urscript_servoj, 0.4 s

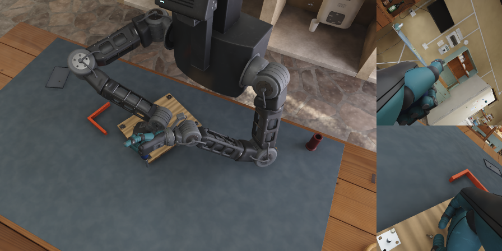R joints 84 26 -116 124 -113 101 -3, 333 -124 47, -3 8 -100, 27 -96 -9, 3, tips 17 34 107, 18 60 108, 6 44 74, -10 40 66. L joints 10 17 -36 132 3 -34 107, 463 -58 347, 24 -97 8, -97 -25 -6, 0, tips 55 -100 78, 22 -32 64, 5 -31 65, -11 -29 63. Torso joints 312. Base. Camera 742 409 1172, -44 -32 -84, -59 81 0
servoj([1.4747, 0.4602, -2.0270, 2.1653, -1.9671, 1.7698, -0.0576]) # right
rq_move(246) # right
set_thumb([0.017, 0.034, 0.107]) # right
set_index([0.018, 0.060, 0.108]) # right
set_middle([0.006, 0.044, 0.074]) # right
set_ring([-0.010, 0.040, 0.066]) # right
servoj([0.1772, 0.2945, -0.6315, 2.3059, 0.0564, -0.5935, 1.8694]) # left
rq_move(255) # left
set_thumb([0.055, -0.100, 0.078]) # left
set_index([0.022, -0.032, 0.064]) # left
set_middle([0.005, -0.031, 0.065]) # left
set_ring([-0.011, -0.029, 0.063]) # left
set_torso([0.312])
set_base([0.000, 0.000, 0.0000])

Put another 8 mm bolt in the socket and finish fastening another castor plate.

servoj([1.5126, 0.3613, -2.1235, 2.1733, -2.0185, 1.8239, -0.0687]) # right
rq_move(247) # right
set_middle([0.006, 0.044, 0.073]) # right
servoj([0.1764, 0.2921, -0.6291, 2.3055, 0.0651, -0.5994, 1.8570]) # left
set_index([0.022, -0.035, 0.062]) # left
set_middle([0.005, -0.035, 0.060]) # left
set_ring([-0.011, -0.031, 0.060]) # left
set_torso([0.313])
set_base([0.000, 0.000, 0.0001])
